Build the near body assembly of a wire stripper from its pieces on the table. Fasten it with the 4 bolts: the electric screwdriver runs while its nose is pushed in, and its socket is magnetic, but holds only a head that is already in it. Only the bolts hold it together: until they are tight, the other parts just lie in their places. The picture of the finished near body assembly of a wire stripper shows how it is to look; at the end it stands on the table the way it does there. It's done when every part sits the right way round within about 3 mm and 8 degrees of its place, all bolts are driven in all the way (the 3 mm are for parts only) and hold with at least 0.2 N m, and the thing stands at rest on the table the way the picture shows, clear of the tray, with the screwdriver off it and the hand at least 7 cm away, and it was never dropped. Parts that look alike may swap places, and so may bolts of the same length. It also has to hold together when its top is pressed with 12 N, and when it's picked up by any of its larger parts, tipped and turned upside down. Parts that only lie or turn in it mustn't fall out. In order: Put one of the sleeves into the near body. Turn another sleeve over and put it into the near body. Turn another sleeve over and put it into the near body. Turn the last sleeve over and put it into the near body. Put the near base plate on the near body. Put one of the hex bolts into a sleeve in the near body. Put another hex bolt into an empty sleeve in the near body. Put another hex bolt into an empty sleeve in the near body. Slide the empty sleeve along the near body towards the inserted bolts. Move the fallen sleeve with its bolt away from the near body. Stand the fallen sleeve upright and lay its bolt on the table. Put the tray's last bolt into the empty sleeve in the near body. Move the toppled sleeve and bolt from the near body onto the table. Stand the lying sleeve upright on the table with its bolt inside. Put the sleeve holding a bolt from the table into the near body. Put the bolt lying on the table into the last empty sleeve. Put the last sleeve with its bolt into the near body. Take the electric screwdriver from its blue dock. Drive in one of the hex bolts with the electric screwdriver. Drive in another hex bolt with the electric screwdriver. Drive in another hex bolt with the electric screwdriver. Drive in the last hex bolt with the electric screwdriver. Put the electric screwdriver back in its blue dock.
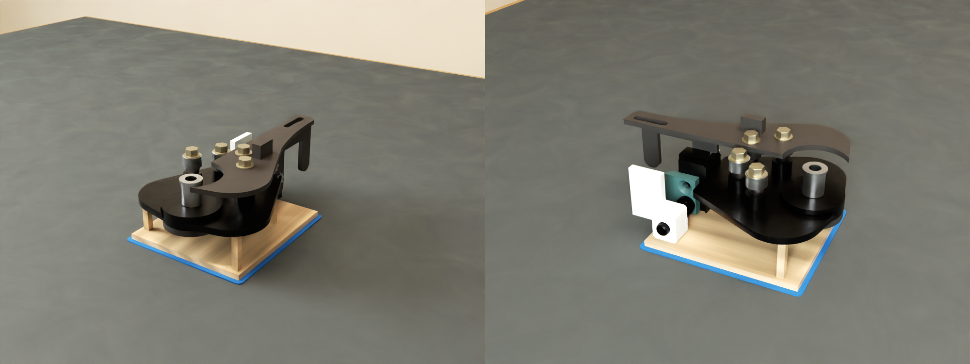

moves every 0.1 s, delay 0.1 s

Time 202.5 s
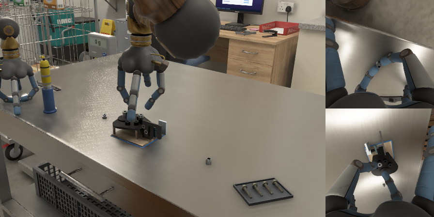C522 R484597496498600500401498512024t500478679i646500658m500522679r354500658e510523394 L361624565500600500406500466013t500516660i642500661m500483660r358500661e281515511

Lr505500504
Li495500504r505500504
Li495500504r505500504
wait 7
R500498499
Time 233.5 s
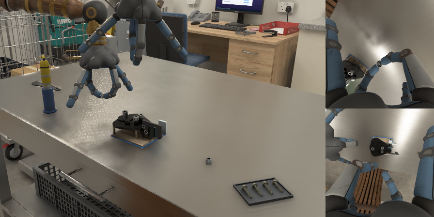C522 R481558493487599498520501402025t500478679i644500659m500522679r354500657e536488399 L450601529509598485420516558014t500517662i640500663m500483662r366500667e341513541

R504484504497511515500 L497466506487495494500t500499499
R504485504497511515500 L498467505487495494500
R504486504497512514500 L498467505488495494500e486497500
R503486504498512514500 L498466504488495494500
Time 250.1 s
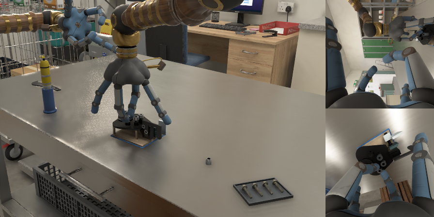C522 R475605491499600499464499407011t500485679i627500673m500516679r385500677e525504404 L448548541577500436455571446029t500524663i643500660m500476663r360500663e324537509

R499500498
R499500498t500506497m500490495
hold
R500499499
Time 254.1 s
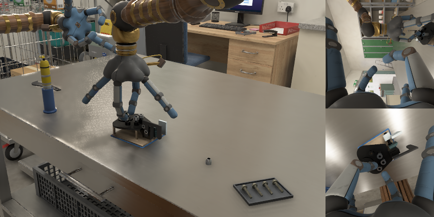C522 R475601491499600500464499407024t500478678i646500658m499522679r354500658e526503404 L448548541577500436455571446029t500524663i643500660m500476663r360500663e324537509

R501486499
hold
R499498499
hold
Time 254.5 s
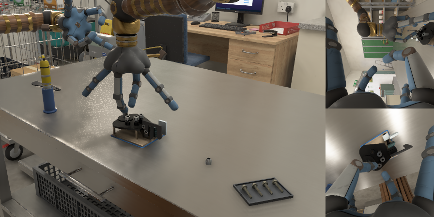C522 R475596491499600500464499407024t500478678i646500658m499522679r354500658e527501404 L448548541577500436455571446029t500524663i643500660m500476663r360500663e324537509

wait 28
Rt500499500m501501500
Rt500487505m501513504
Rt500459509m500541508
Rt500434505m500562506
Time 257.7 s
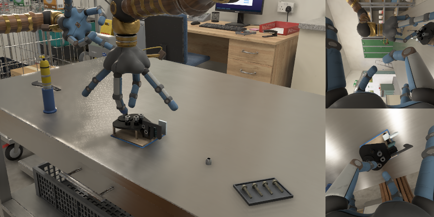C522 R475596491499600499464499407052t500463684i646500658m500535683r354500658e527501404 L448548541577500436455571446029t500524663i643500660m500476663r360500663e324537509

Rt500433497m500573496
Rt500454493m500554492
Rt500476493
Rt500489496
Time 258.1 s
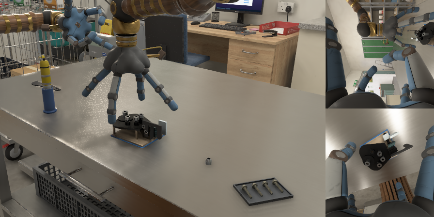C522 R475596491499600499464499407192t500395681i646500658m500607680r354500658e527501404 L448548541577500436455571446029t500524663i643500660m500476663r360500663e324537509

hold
hold
hold
R500498498t500507500m500497500
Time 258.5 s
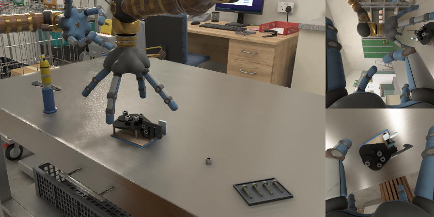C522 R475596491499600499464499407195t500389679i646500658m500610679r354500658e527501404 L448548541577500436455571446029t500524663i643500660m500476663r360500663e324537509

R501491497500504500500m500495500
R504485496500509500500t500508500m500493500
R512486491500512500500t500509500m500490500
R520490485500514500500t500509500m500489500
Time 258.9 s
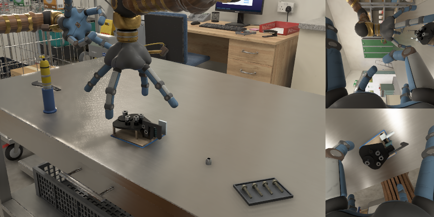C522 R477592489499600500454499411182t500400679i646500658m500601679r354500658e528501400 L448548541577500436455571446029t500524663i643500660m500476663r360500663e324537508

R526495481500515500500t500507500m500489500
R528499479500516500500t500506500m500490500
R528500479500516500500t500505500m500489500
R527500479500515499500t500506500m500489500
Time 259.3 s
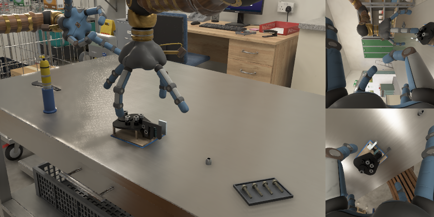C522 R490591481499600500434500425159t500409679i646500658m500588679r354500658e530501387 L448548540577500436455571446029t500524663i643500660m500476663r360500663e324537508

R528500478499515499500t500507500m500489500
R529501477499515500500t500508500m500489500
R529500478500515500500t500508500m500489500
R528498479500515499500t500508500m500489500
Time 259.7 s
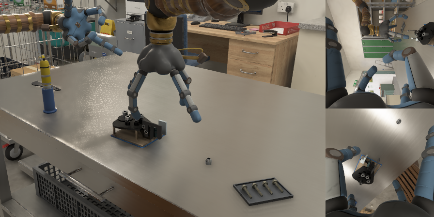C522 R502591472499600500418500443137t500418679i646500658m500575679r354500658e531501373 L448548540577500436455571446029t500524663i643500660m500476663r360500663e324537509

R529498479499516499500t500508500m500488500
R529499480499516500500t500508500m500488500
R529500480500515500500t500508500m500488500
R530500480500515499500t500509500m500488500
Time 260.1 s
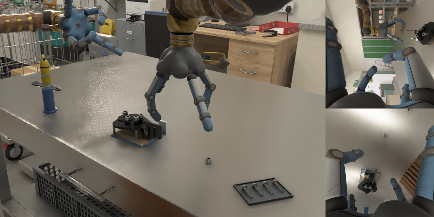C522 R516591464500600500407500464113t500428679i646500658m500561679r354500658e529501362 L448548540577500436455571446029t500524663i643500660m500476663r360500663e324537509

R530499480500515499500t500512500m500487500
R528499481500515500500t500512500m500487498
R525503482500516500500t500512500m500487493
R520509483499516500500t500512500m500488488
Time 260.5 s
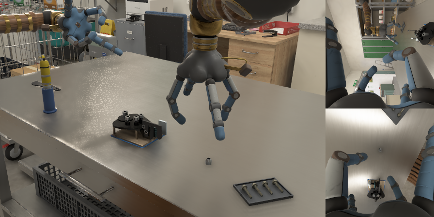C522 R528591456500600501401500487083t500443679i646500658m500545677r354500658e527502353 L448548540577500436455571446029t500524663i643500660m500476663r360500663e324537509

R513520487499516499500t500512499m500489486
R507530492500517499500t500512494m500489490
R501536496500515499500t500512489m500488495
R498536499500512499500t500511488m500489498
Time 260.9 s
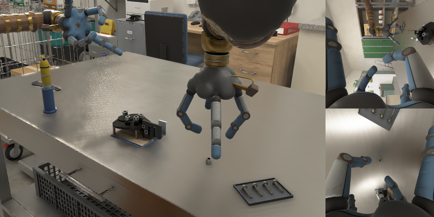C522 R533604452500600500401500512053t500458673i646500658m500531663r354500658e521509351 L448548540577500436455571446029t500524663i643500660m500476663r360500663e324537509

R497530501t500512490m500494500
R499523502500502499500t500510494m500496500
R499512500t500507497
R499503500t500505499
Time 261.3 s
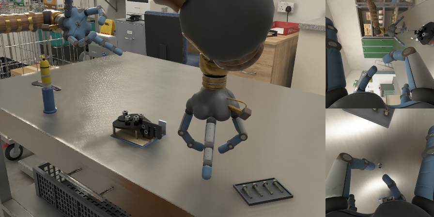C522 R532614452500600499402500518033t500471663i646500658m500524663r354500658e518514353 L448548540577500436455571446029t500524663i643500660m500476663r360500663e324537509

Rt500504500
Rt500504500
hold
hold
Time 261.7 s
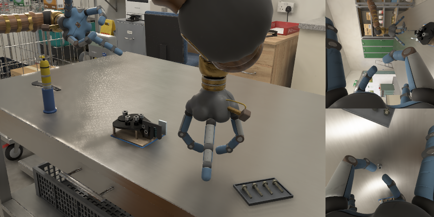C522 R532614452500600500402501518027t500476663i646500658m500523663r354500658e518514353 L448548540577500436455571446029t500524663i643500660m500476663r360500663e324537509

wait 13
Lm500499500
Lt500509507m500491507
Lt500532517m500467517
Lt500558519m500441519
Lt500567510m500428509
Lt500553500m500448500
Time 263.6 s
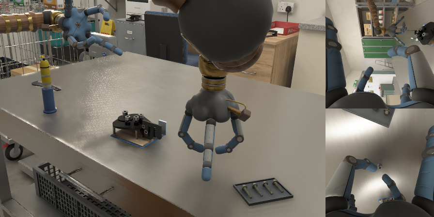C522 R532614452500600500402501518027t500476663i646500658m500523663r354500658e518514353 L448548540577500436455571446114t500568682i643500660m500434683r360500663e324537509

Lt500530495m500469495
Lt500512497
Lt500505499
hold
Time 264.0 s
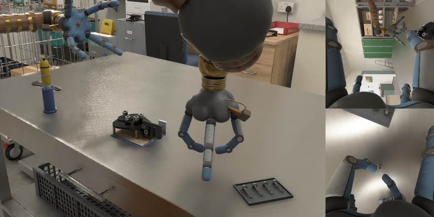C522 R532614452500600500402501518027t500476663i646500658m500523663r354500658e518514353 L448548540577500436455571446195t500609679i643500660m500392679r360500663e324537509

R500504499 Lt500501500
R500513499 Lt500499500
R499517499
R498515499
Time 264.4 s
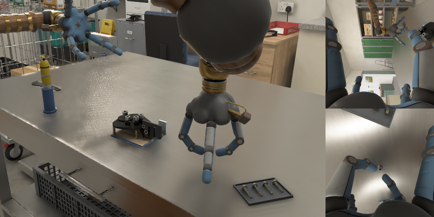C522 R533618452500600499402500518027t500476663i646500658m500523663r354500658e517516355 L448548540577500436455571446195t500610679i643500660m500391679r360500663e324537509

R499512499
R499510499 L499499499
R499507500
hold
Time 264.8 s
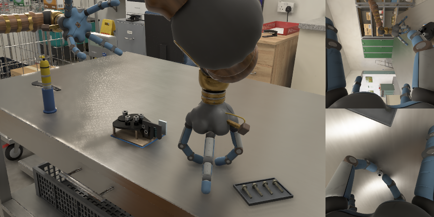C522 R532623452500600500402500518027t500477662i646500658m500523662r354500658e516517356 L448548540577500436455571446195t500610679i643500660m500391679r360500663e324537509

hold
Rt500504501m500496501
hold
Rt500504501
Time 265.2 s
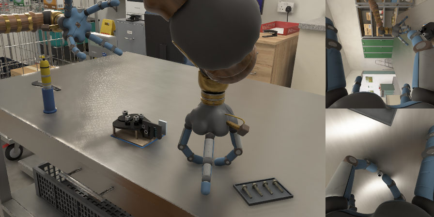C522 R532623452500600500402500518022t500479662i646500658m500521662r354500658e516517356 L448548540577500436455571446195t500610679i643500660m500391679r360500663e324537509

Rt500504501m500496501
Rt500504501m500496501
Rt500504501m500496501
Rt500500499m499500500
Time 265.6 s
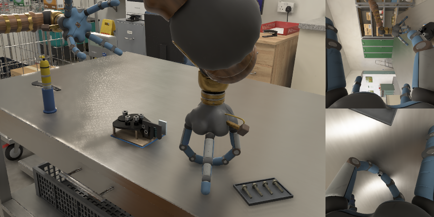C522 R532623452501600500402501518013t500484663i646500658m501517663r354500658e516517356 L448548540577500436455571446195t500610679i643500660m500391679r360500663e324537509

Rt500500499i497500503m499499499r504500504
Ri495500504r506500505
Rt500501500i495500504r508500506
Ri496500503r505500504
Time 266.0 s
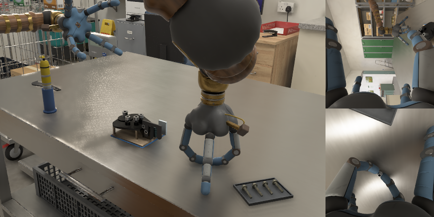C522 R532623452500600500402500518013t500484662i641500662m500517662r360500662e516517356 L448548540577500436455571446195t500610679i643500660m500391679r360500663e324537509

Ri494500504r505500504
Ri494500504r505500504
Ri495500504
Rr505500504
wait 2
Ri496500503r504500503
Rr503500502
Rm500498499
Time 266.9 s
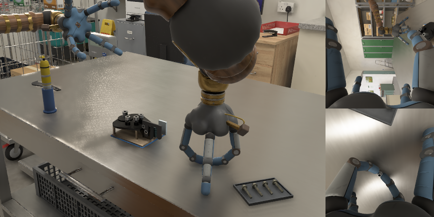C522 R532623452500600500402501518013t500484662i638500664m500517662r361500663e516517356 L448548540577500436455571446195t500610679i643500660m500391679r360500663e324537509

Rr504500503
R500500499r505500504 Lt500496500i503500498m500504500
R499496499 Lt500495500m500505500
R499490500 Lt500492500m500508500
R499481501i497500502r502500502 Lt500489500m500511500
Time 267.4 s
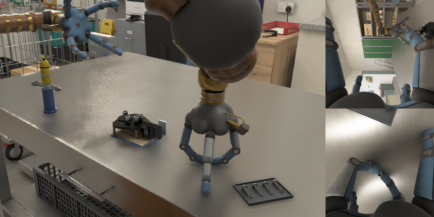C522 R532622452500600500402501518013t500484663i635500666m500517662r364500666e516517355 L448548540577500436455571446188t500604679i645500658m500397679r360500663e324537509

R497472502501499501500 L498498500m500511500
R492463507505499505500r499500499 Lt500493500m500511500
R488457512510498509500r497500497 Lt500495500m500511500
R486455517512498511500 Lt500495500m500511500
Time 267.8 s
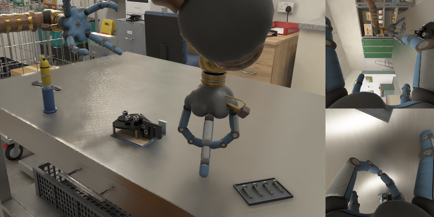C522 R529606456494600507401493516013t500484663i634500667m500517662r366500667e518513350 L448548541577500436455571446163t500593679i646500657m500410679r360500663e324537509

R484454520512498512500 Lt500494500m500511500
R482454523513498512500 Lt500492500m500511500
R482455523514497512500 L499500500t500492500m500511500
R481456522514497513500 L498500500t500492500m500511500
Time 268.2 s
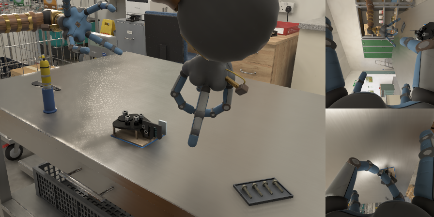C522 R521587466477594525404474509013t500484663i634500667m500517662r367500668e517512346 L448548541577500436455571446141t500584679i646500657m500424679r360500663e324537509

R480457521513498513500 L498500499t500492500m500512500
R479461524514498513500 Lt500492500m500512500
R479466527514497513500 L499499499t500492500m500512500
R479471527514497512500m500499500 L499499499t500492500m500512500
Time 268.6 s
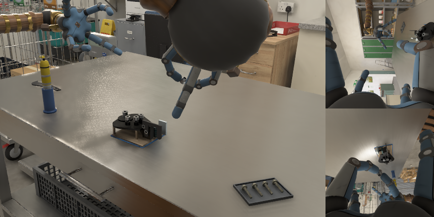C522 R512569477459581541410456499013t500484663i634500667m500517662r367500668e514516347 L447548541577500436455571446117t500575679i646500657m500438679r360500663e324537509

R478475526514498512500 Lt500491500m500512500
R477479525514498513500e487517512 L500500499t500489500m500513500
R477482524515498513500t500502499m500498499 Lt500488500m500513500
R477486525515498513500 Lt500487499m500513499
